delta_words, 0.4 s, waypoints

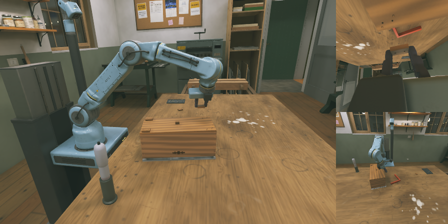R 158 287 841, -2 91 42, -100 -1 -2, 32. Base. Camera 479, -2 35 94, 100 5 0

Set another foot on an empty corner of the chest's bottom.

R right 13 down 12 near 39 cw 2 close 32 B500500500
